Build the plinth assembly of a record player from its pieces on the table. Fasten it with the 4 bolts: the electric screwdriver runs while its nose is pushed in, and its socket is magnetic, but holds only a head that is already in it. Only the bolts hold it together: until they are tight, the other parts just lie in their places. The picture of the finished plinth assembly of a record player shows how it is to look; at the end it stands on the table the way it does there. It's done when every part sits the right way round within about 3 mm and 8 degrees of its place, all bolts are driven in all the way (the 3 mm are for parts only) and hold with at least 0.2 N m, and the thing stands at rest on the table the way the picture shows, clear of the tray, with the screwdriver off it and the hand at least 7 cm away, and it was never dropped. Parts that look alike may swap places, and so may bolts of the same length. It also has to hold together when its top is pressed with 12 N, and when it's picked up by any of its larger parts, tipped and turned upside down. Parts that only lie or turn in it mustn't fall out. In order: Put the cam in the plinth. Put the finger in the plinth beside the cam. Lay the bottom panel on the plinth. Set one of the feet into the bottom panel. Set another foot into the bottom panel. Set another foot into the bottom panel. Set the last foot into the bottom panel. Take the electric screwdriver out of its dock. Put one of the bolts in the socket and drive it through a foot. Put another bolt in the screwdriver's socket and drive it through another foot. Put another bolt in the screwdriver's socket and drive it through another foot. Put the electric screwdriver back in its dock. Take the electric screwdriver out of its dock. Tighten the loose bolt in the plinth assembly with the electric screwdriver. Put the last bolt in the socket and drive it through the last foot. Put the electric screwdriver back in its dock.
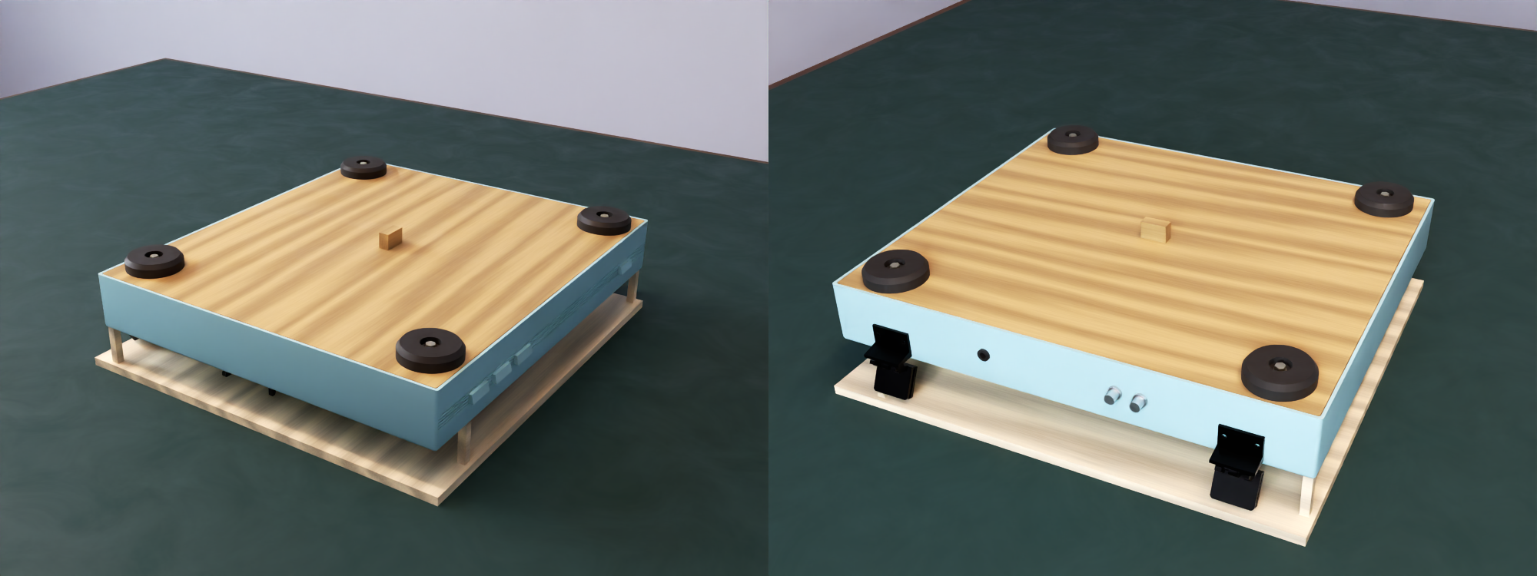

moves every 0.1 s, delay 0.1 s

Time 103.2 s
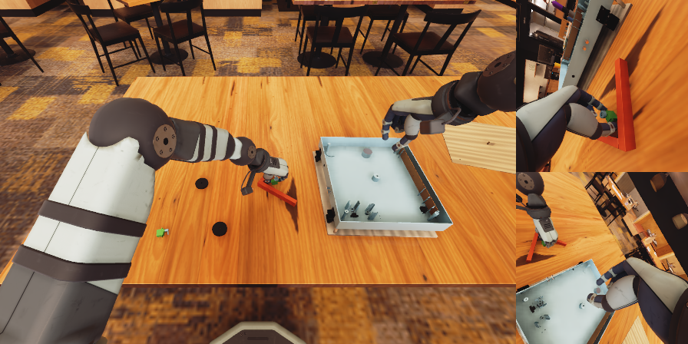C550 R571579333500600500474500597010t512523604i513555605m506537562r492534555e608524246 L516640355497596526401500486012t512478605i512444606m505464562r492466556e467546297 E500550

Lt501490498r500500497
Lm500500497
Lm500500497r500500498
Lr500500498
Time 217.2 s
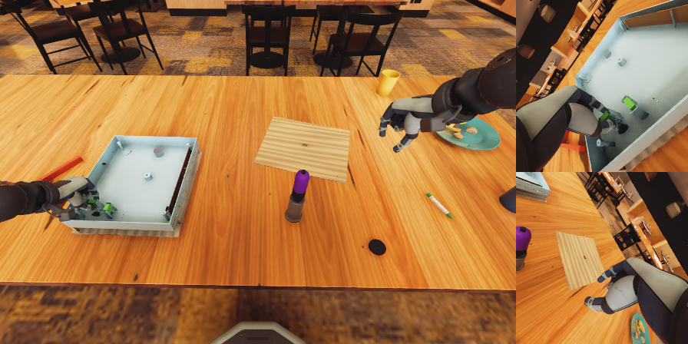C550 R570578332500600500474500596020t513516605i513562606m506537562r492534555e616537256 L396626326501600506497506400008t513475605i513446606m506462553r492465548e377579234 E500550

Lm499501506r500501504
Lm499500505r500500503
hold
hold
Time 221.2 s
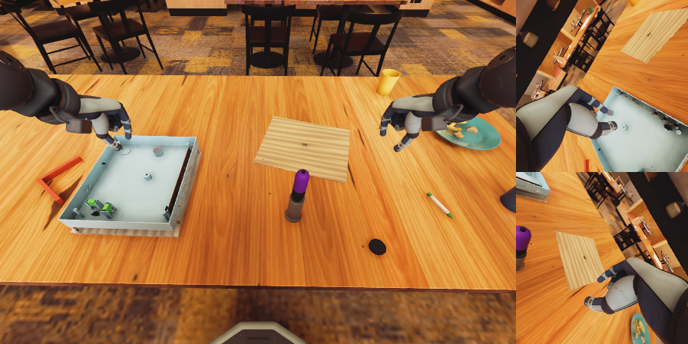C550 R570577332500600500474500596020t513516605i513562606m506537562r492534555e616537256 L435578332500600501474501403010t513477605i512444606m505464562r492466555e390539256 E500550

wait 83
B501502500
B506509500
B513519499
B521530499
B527539499
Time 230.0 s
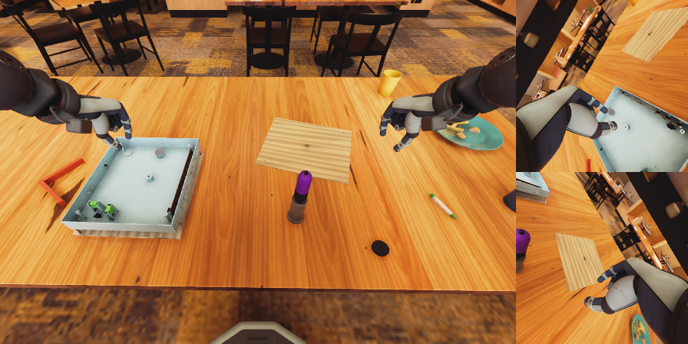C550 R570577333499600501474499596020t513516605i513562606m506537562r492534555e614537257 L435577332500600501474501403010t513477605i512444606m505464562r492466555e389539257 E500550

B532546499
B535551498
B537553498
B537553498
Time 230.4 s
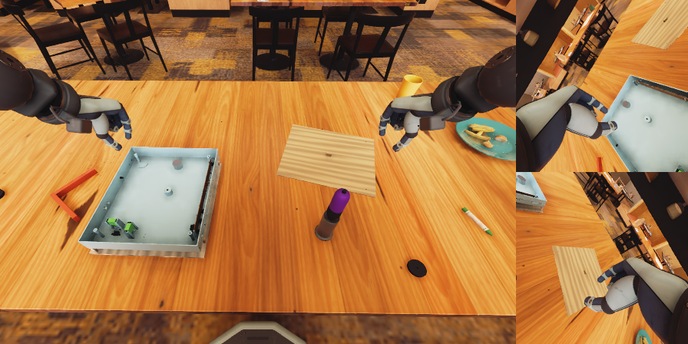C550 R570577333500600500474500596020t513516605i513562606m506537562r492534555e615537256 L435578332500600501475501403010t513477605i512444606m505464562r492466555e390539256 E500550

L500499499 B535551499
B532546499
B527539499
R502499498500500500500 B521530499
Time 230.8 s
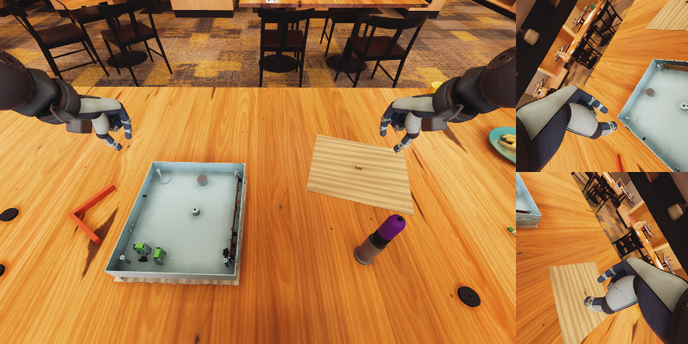C550 R570577332500600500474500596020t513516605i513562606m506537562r492534555e616537255 L436578332500600501474501403010t513477605i512444606m505464562r492466555e391539255 E500550

B514520499
B507510499
hold
hold
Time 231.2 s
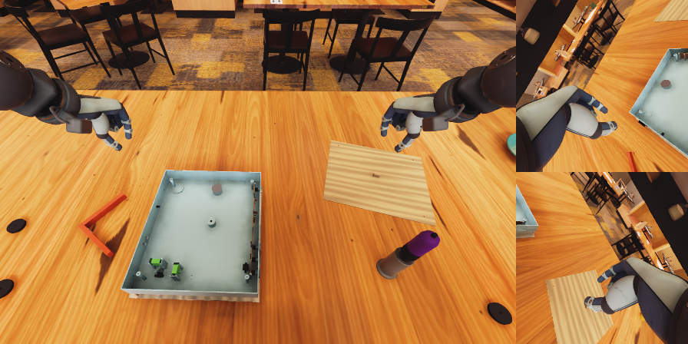C550 R571577332500600500474500597020t513516605i513562606m506537562r492534555e617537255 L436578331500600500474501403010t513477605i512444606m505464562r492466555e392539255 E500550

hold
hold
hold
hold
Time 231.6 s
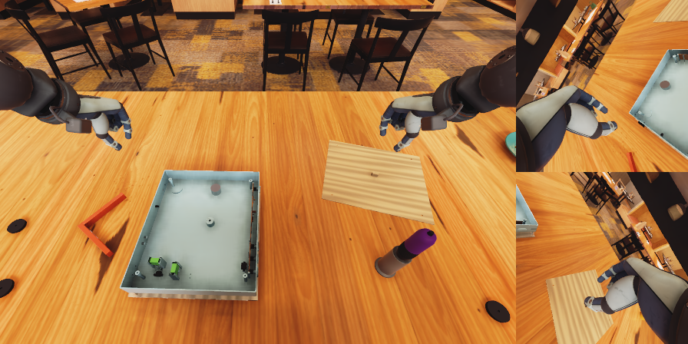C550 R570577332500600500474500596020t513516605i513562606m506537562r492534555e615537256 L435577332500600501474501403010t513477605i512444606m505464562r492466555e390539256 E500550

hold
hold
hold
hold
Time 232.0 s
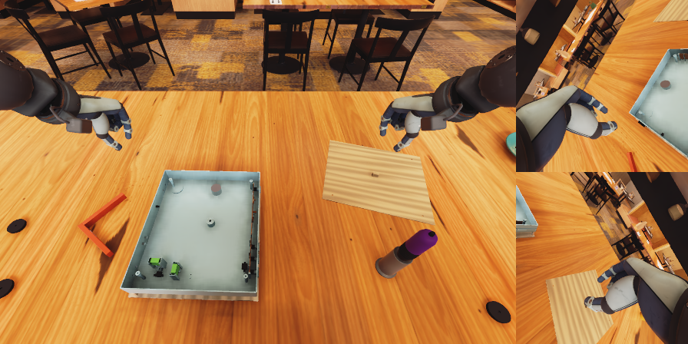C550 R570577332500600500474500596020t513516605i513562606m506537562r492534555e615537256 L435578332500600501474501403010t513477605i512444606m505464562r492466555e390539256 E500550

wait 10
Rt500501500i500499500
R502504501500501500500t500502500i500498500
R506510505500503500500t500507499i500494499m500500499
R512519511501507500500t500510498i500491498m500500497r500500497
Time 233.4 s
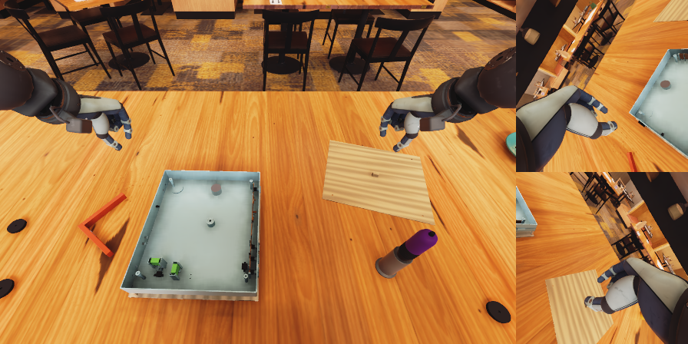C550 R571578333500600500475500597019t513518605i513561606m506537562r492534555e616537256 L435578332500600501474501403010t513477605i512444606m505464562r492466555e391539256 E500550

R517527516501510500500t500510498i501491498
R520534520502512500500t499498500i499502500m500500501r500500501
R523537522502513500500i499505501
R524538523502513500500
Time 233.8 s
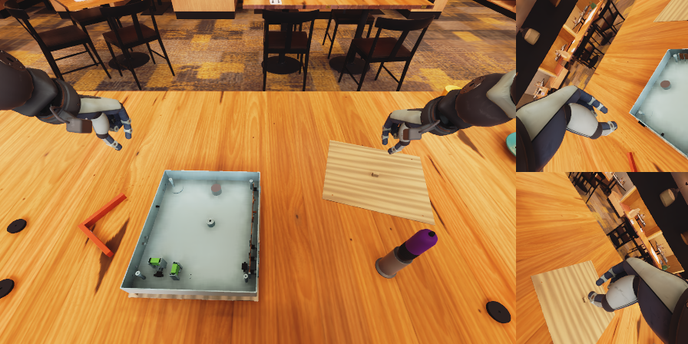C550 R578591341500600501489499599009t513524604i513555604m506536561r492534554e617541259 L435578332500600501474501403010t513477605i512444606m505464562r492466555e390539256 E500550

R524538523502513500500t500497501
R523539522502513500500
R523539522502514500500
R523538521502514500500
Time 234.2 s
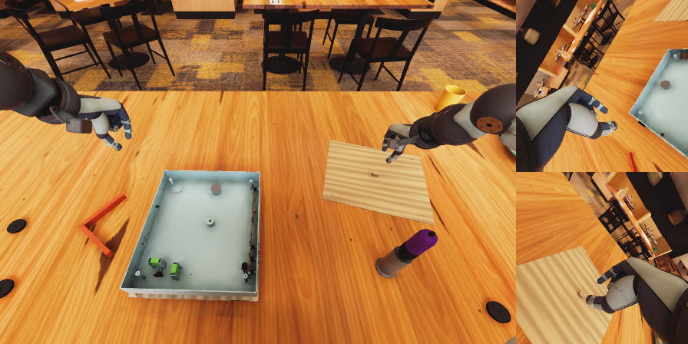C550 R588607351500600503509497600015t512520605i512559605m506537562r492534556e617547264 L435578332500600501474501403010t513477605i512444606m505464562r492466555e390539256 E500550

R522537521502513499500
R518535518501510499500e494516519
R513532512501507500500
R507527506501504500500
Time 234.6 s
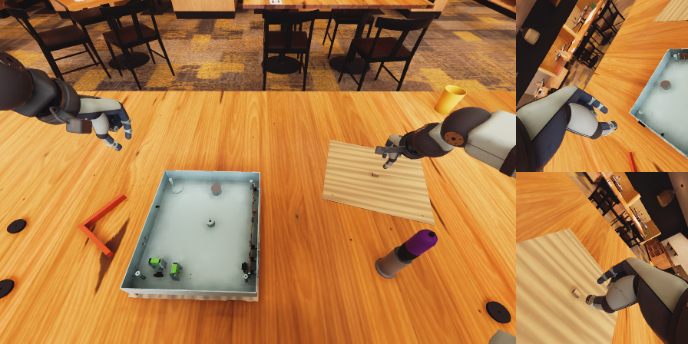C550 R597623359502600504525496597015t512520605i512559605m506537562r492534556e614552272 L435578332500600501474501403010t513477605i512444606m505464562r492466555e390539256 E500550

R502521501
R499512499
hold
hold
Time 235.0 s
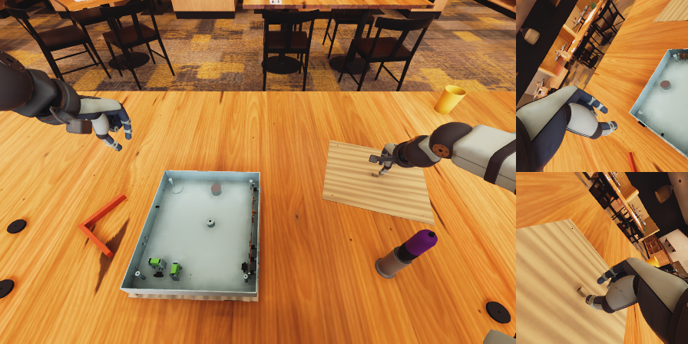C550 R598631360502600505528495596015t512520605i512559605m506537562r492534556e614556275 L435578332500600501474501403010t513477605i512444606m505464562r492466555e390539256 E500550

R500500499
hold
hold
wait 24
R499503499
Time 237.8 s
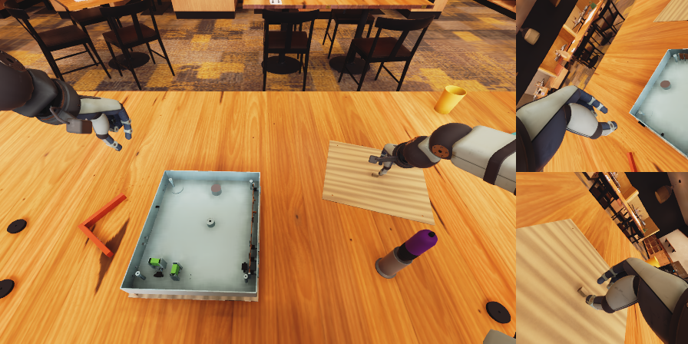C550 R598631360502600505528495596015t512520605i512559605m506537562r492534556e614557275 L435578332500600501474501403010t513477605i512444606m505464562r492466555e390539256 E500550

R498508499
R498512499
R499513499
R500512499
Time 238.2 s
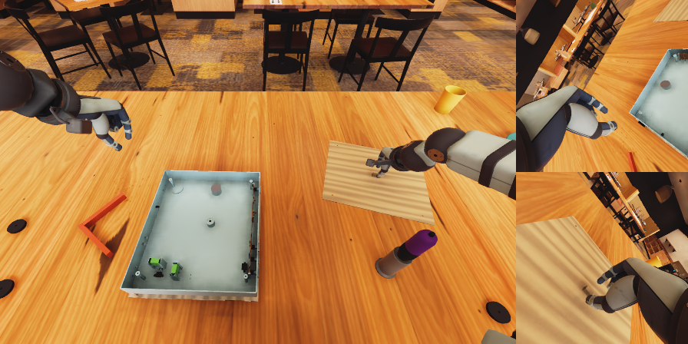C550 R597635360502600505528495596015t512520605i512559605m506537562r492534556e614558276 L435578332500600501474501403010t513477605i512444606m505464562r492466555e390539256 E500550

R500510499
R499506499
hold
hold
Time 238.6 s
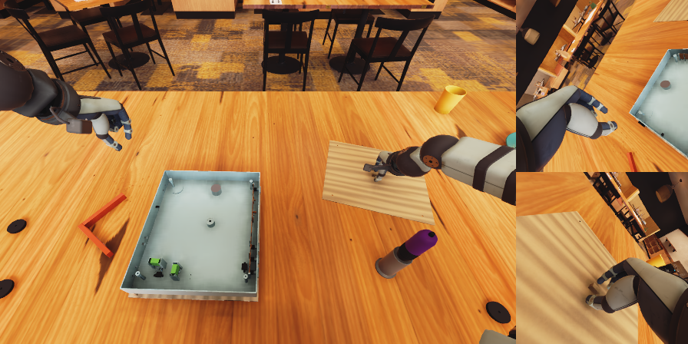C550 R597639360502600505528495596015t512520605i512559605m506537562r492534556e613559277 L435578332500600501474501403010t513477605i512444606m505464562r492466555e390539256 E500550

Rt500503500
Rt500506500i500497501
Rt500506500i500496501
Rt500506500i500495500
Rt500505500i501493500
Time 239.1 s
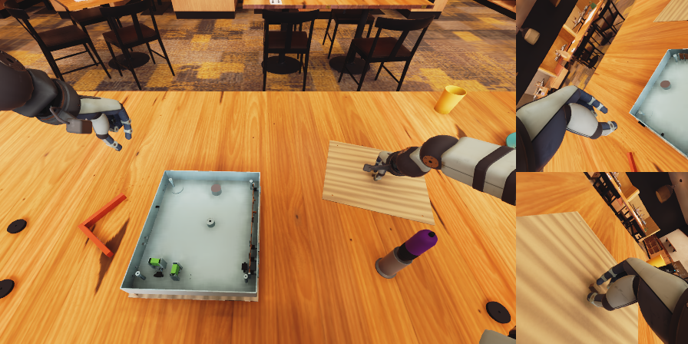C550 R597639360502600505528495596009t512525605i512556606m506537562r492534556e613560277 L435578332500600501474501403010t513477605i512444606m505464562r492466555e390539256 E500550

Rt500505500i501493500
Rt500505500i501494500
Rt500505500i501493500
Rt500505500i500496500
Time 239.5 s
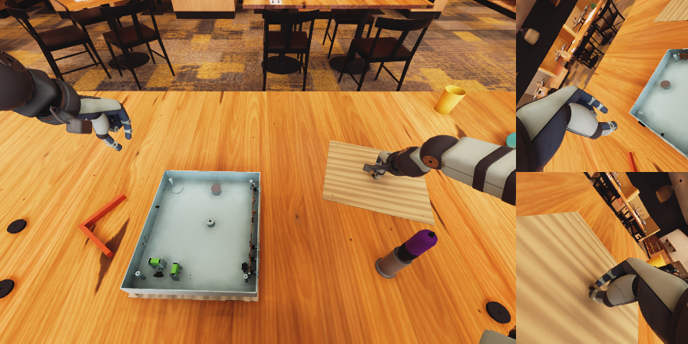C550 R597639360502600505528495596000t513531605i513549606m506537562r492534556e613560277 L435578332500600501474501403010t513477605i512444606m505464562r492466555e390539256 E500550

Rt500503499i500496499
R500500499t501507497i501492496m500500499r500500499
Rt501510496i502489495m500500497r500500497
Ri502490496
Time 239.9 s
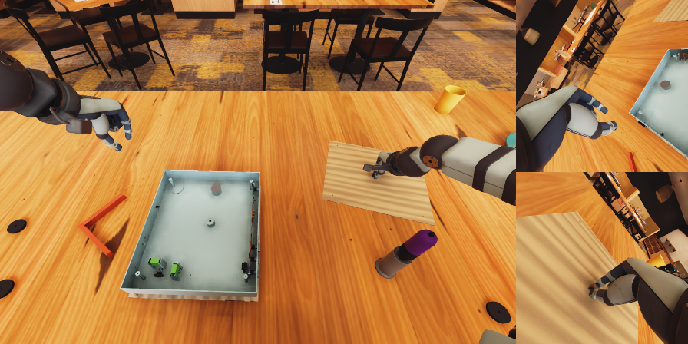C550 R597639360502600505528495596000t513531605i513547606m506537562r492534555e613560277 L435578332500600501474501403010t513477605i512444606m505464562r492466555e390539256 E500550

Rm500500497
Rt501509497m500500497r500500498
Rr500500498
Rm500500497r500500498
Rr500500498
Rm500500497r500500498
Rr500500498
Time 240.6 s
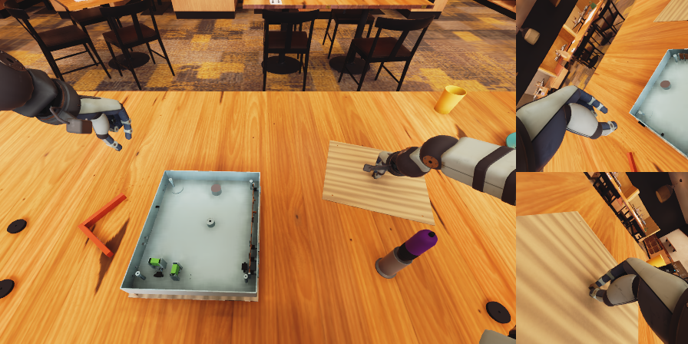C550 R597639360502600505528495596000t513532605i514548606m506537556r492534550e613560277 L435578332500600501474501403010t513477605i512444606m505464562r492466555e390539256 E500550

Rm500500498r500501498
Rm500501498
hold
Rr500501499
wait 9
R500498500
R500496500
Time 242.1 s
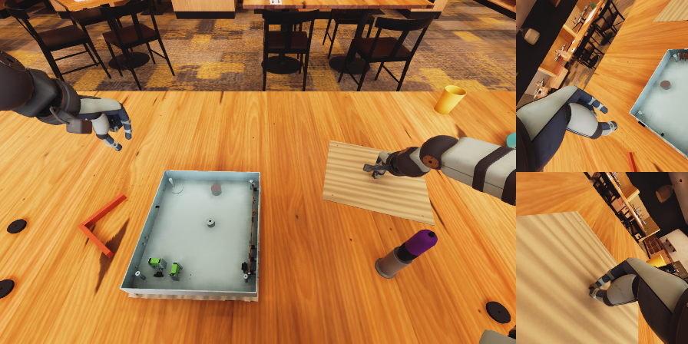C550 R597639360502600505528495596000t513532605i514547606m506538553r492536547e613560277 L435578332500600501474501403010t513477605i512444606m505464562r492466555e390539256 E500550

R499491499
R498485498
R495479496500498500500
R489474495500496500500
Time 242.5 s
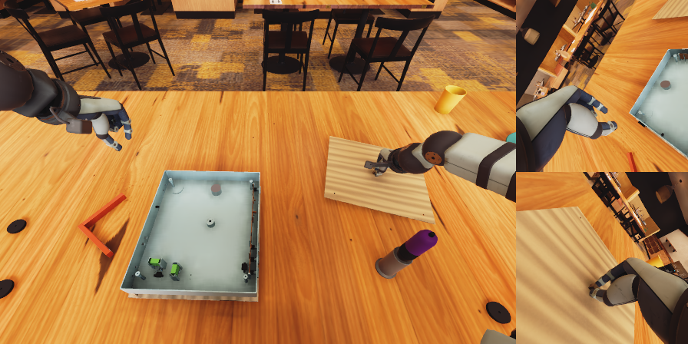C550 R596635360502600505527495596000t513532605i514547606m506538553r492536547e613558276 L435578332500600501474501403010t513477605i512444606m505464562r492466555e390539256 E500550

R483471492500493500500
R476470489500490500500
R470471486500488500500
R464473485499486500500e500491495
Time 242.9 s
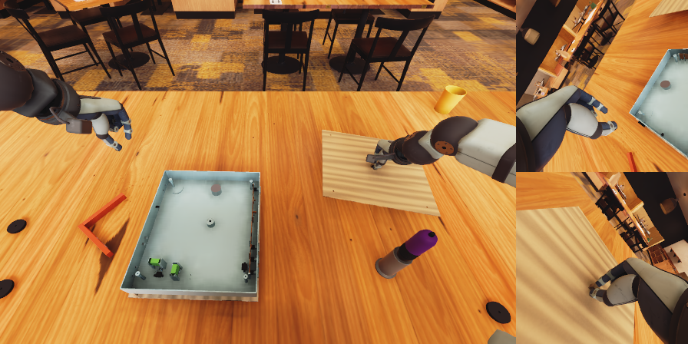C550 R588623357501600505516495599000t513532605i514547606m506538553r492536547e614553273 L435578332500600501474501403010t513477605i512444606m505464562r492466555e390539256 E500550

R461476484499484500500
R459478483500483500500
R458479484500483500500
R456480484500482500500
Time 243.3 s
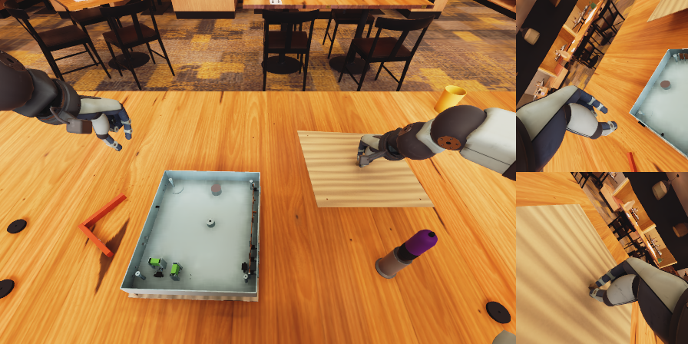C550 R572614350500600505493495600000t513532605i514547606m506538553r492536547e614549270 L435578332500600501474501403010t513477605i512444606m505464562r492466555e390539256 E500550

R455482483500482501500
R456483483500482501500
R457484482500482500500
R456485481500481500500
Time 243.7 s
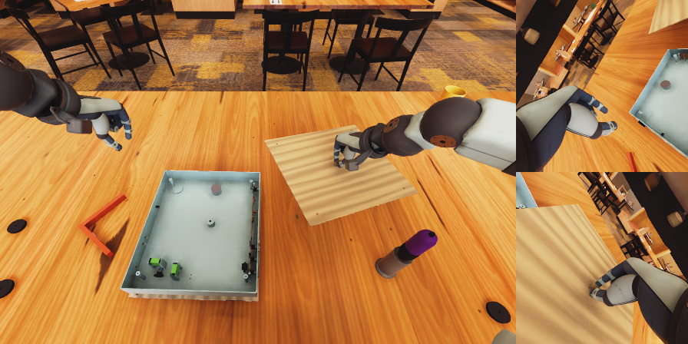C550 R553607344499600505467495594000t513532605i514547606m506538553r492536547e611544271 L435578332500600501474501403010t513477605i512444606m505464562r492466555e390539256 E500550

R455488480500481500500
R455489481500481500500e486494511
R455490482500481501500
R457492483499482501500
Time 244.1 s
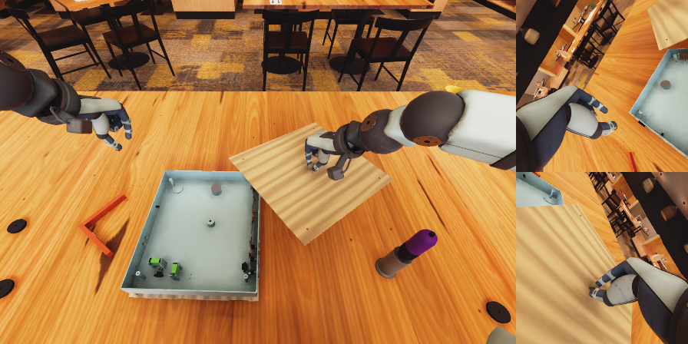C550 R534601336498600505442495581000t513532605i514547606m506538553r492536547e606539274 L435578332500600501474501403010t513477605i512444606m505464562r492466555e391539256 E500550

R457493483500482500500
R456494482500482500500
R455495482500481501500
R455497482500481501500
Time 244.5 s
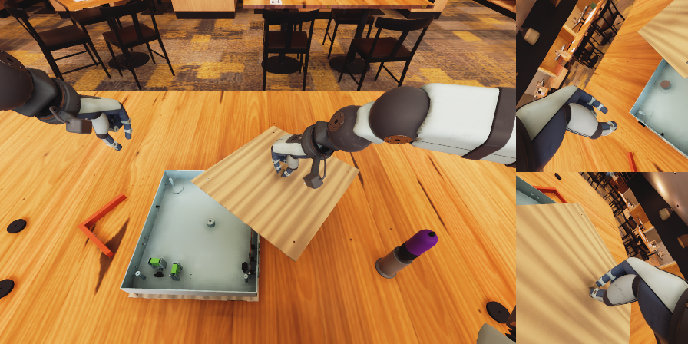C550 R515599329496600503423495563000t513532605i514547606m506538553r492536547e597536279 L435578332500600501474501403010t513477605i512444606m505464562r492466555e391539256 E500550

R456499482500481500500
R457500481500482500500e472501518
R457501482500482501500
R456504482500482501500
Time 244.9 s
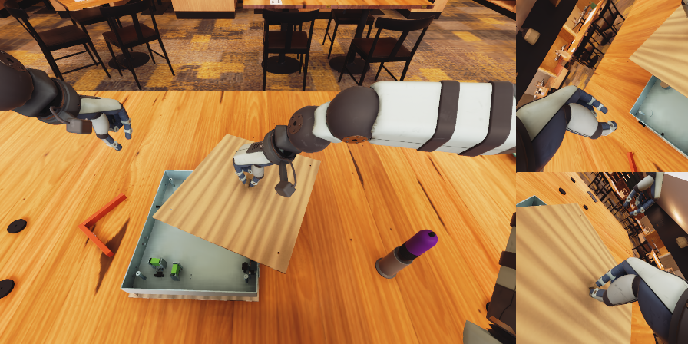C550 R496599321496600502408495540000t513532605i514547606m506538553r492536547e586534286 L436578332500600501474501403010t513477605i512444606m505464562r492466555e391539256 E500550

R458506483500482500500
R462508484500483500500
R469510486500486501500
R475512488500489501500
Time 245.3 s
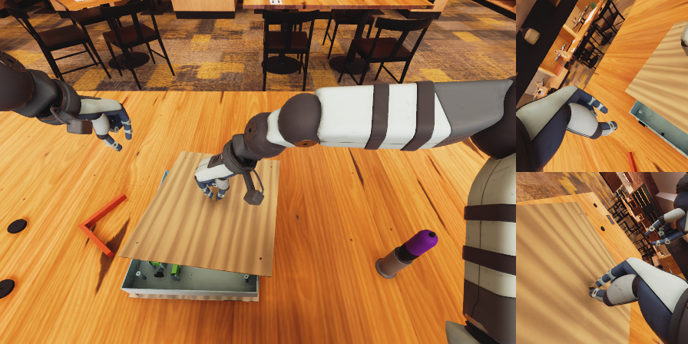C550 R479603314495600500401495515000t513532605i514547606m506538553r492536547e572535292 L436578332500600501474501403010t513477605i512444606m505464562r492466555e391539256 E500550

R480514491500491500500t502509497
R486514494500494500500
R491513497500496501500
R496511498
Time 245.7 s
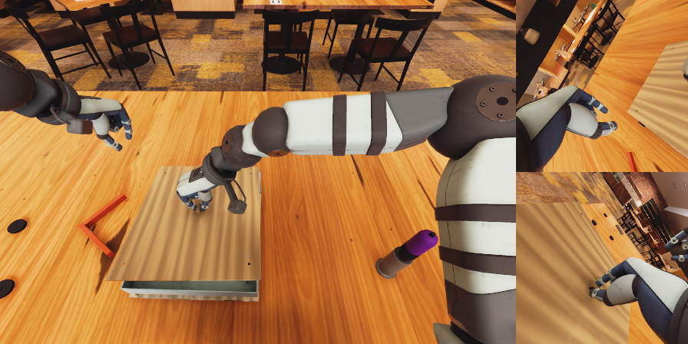C550 R471609311495600500400495504000t513532605i514547606m506538553r492536547e563539296 L436578332500600501474501403010t513477605i512444606m505464562r492466555e391539256 E500550

R499510498
R501507498
R501504499
hold
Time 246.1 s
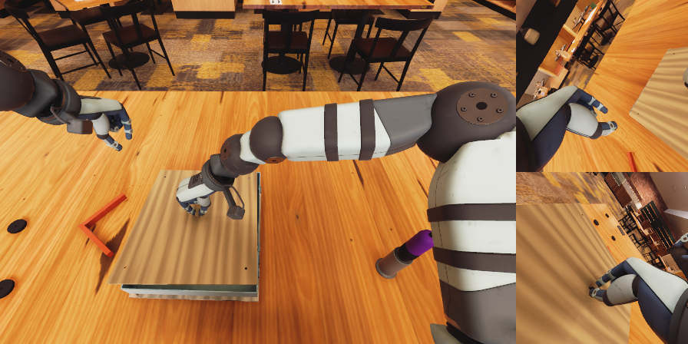C550 R470613311495600499400495502000t513532605i514547606m506538553r492536547e562541297 L436578332500600501474501403010t513477605i512444606m505464562r492466555e391539256 E500550

hold
hold
hold
hold
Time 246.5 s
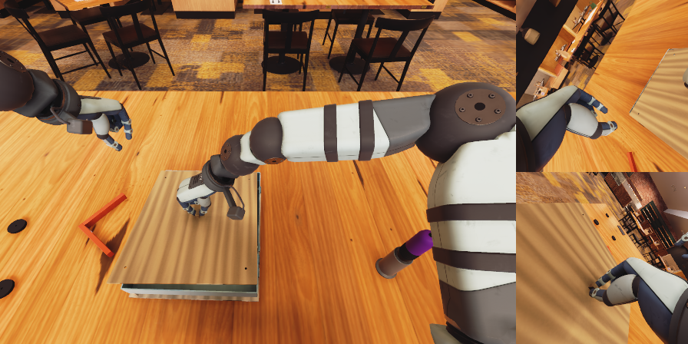C550 R470613311494600499400494503000t513532605i514547606m506538553r492536547e562542297 L436578332500600501474501403010t513477605i512444606m505464562r492466555e391539256 E500550

hold
hold
hold
hold
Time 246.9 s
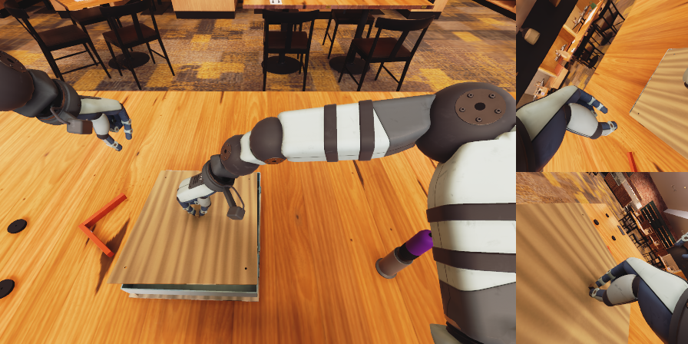C550 R470613311494600500400494503000t513532605i514547606m506538553r492536547e562541297 L436578332500600501474501403010t513477605i512444606m505464562r492466555e391539256 E500550

hold
hold
hold
hold
hold
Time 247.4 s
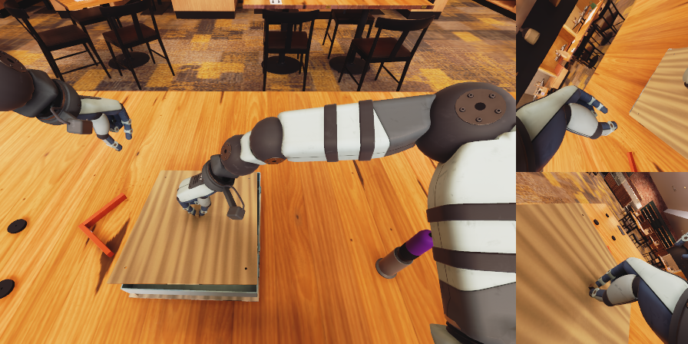C550 R470613311494600500400494503000t513532605i514547606m506538553r492536547e562541297 L436578332500600501474501403010t513477605i512444606m505464562r492466555e391539256 E500550

hold
hold
hold
hold
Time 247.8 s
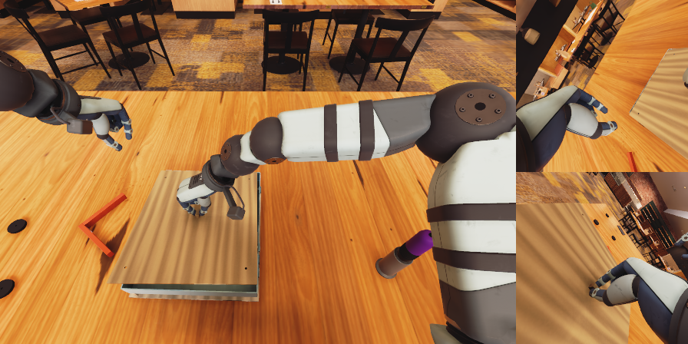C550 R470613311494600500400494503000t513532605i514547606m506538553r492536547e562541297 L436578332500600501474501403010t513477605i512444606m505464562r492466555e391539256 E500550

hold
hold
hold
hold
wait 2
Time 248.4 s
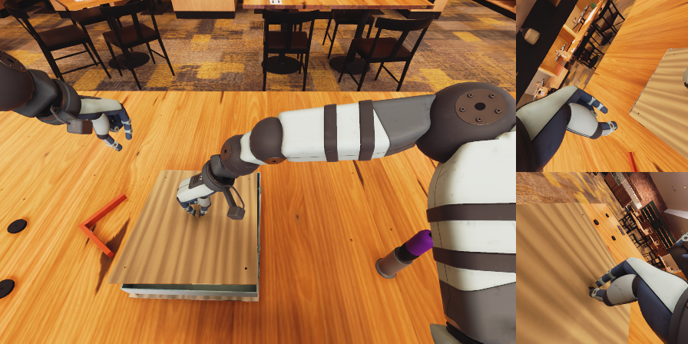C550 R470613311494600500400494503000t513532605i514547606m506538553r492536547e562541297 L436578332500600501474501403010t513477605i512444606m505464562r492466555e391539256 E500550

hold
Rt501508497
hold
Rt501509497
hold
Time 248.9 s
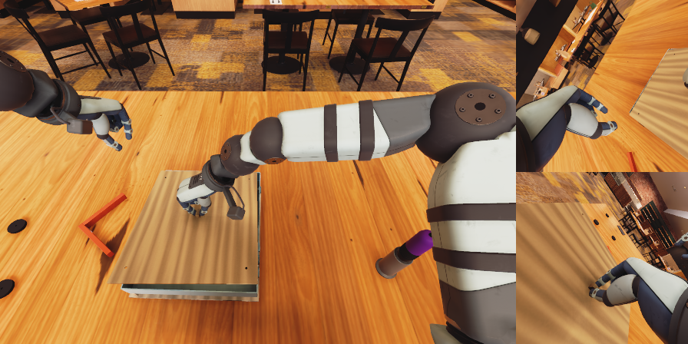C550 R470613311494600500400494503000t513531604i514547606m506538553r492536547e562541297 L436578332500600501474501403010t513477605i512444606m505464562r492466555e391539256 E500550

hold
hold
hold
hold
hold
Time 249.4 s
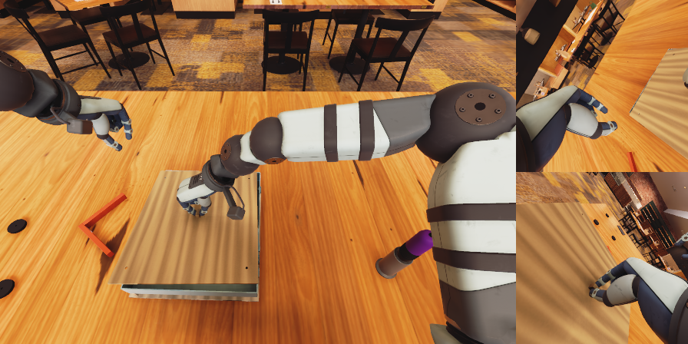C550 R470613311494600500400494503000t513531604i514547606m506538553r492536547e562541297 L436578332500600501474501403010t513477605i512444606m505464562r492466555e391539256 E500550

hold
hold
hold
hold
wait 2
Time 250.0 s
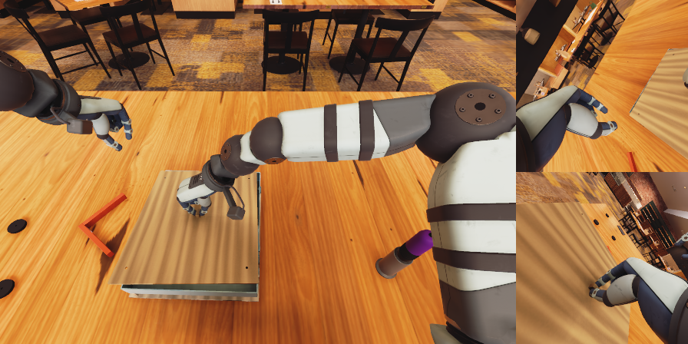C550 R470613311494600500400494503000t513531604i514547606m506538553r492536547e562541297 L436578332500600501474501403010t513477605i512444606m505464562r492466555e391539256 E500550

hold
hold
hold
hold
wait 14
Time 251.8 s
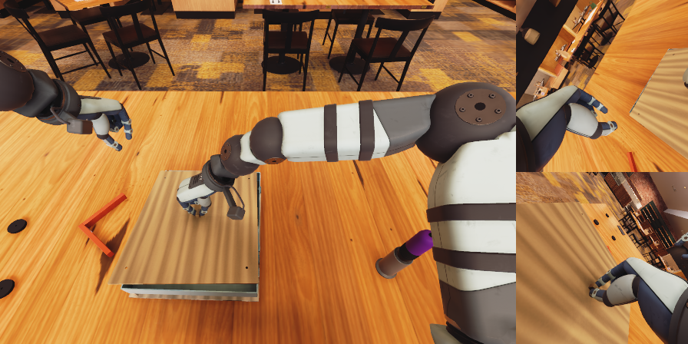C550 R470613311494600500400494503000t513531604i514547606m506538553r492536547e562541297 L436578332500600501474501403010t513477605i512444606m505464562r492466555e391539256 E500550

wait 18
R500500498
R498500496501502503500
R495501494500504506500e505511504
R496503495500504506500
R498505497500503504500
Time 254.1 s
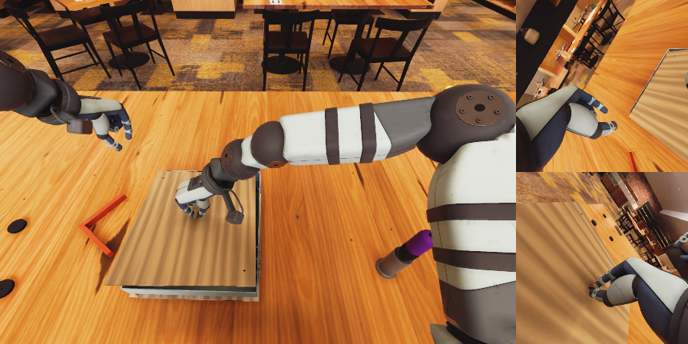C550 R468613310490600500401490505000t513531604i514547606m506538553r492536547e563543298 L436578332500600501474501403010t513477605i512444606m505464562r492466555e391539256 E500550

R499506498
R500507498
R500508498
R501508499
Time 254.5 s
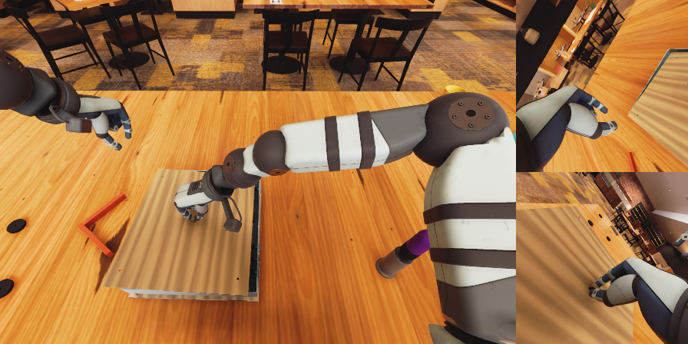C550 R467616309487599500401487508000t513531604i514547606m506538553r492536547e563546299 L436577332500600501474501403010t513477605i512444606m505464562r492466555e391539256 E500550

R501508499
R501506499
R501503499
hold
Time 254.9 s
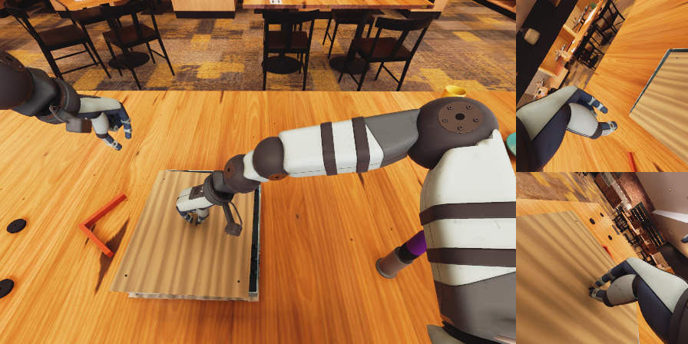C550 R467619309487599500401487508000t513531604i514547606m506538553r492536547e562548300 L436577332500600501474501403010t513477605i512444606m505464562r492466555e391539256 E500550

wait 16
Rt502508497
hold
hold
hold
Rt501509498
hold
hold
hold
hold
hold
R501499501500498500500
R501499503500496500500
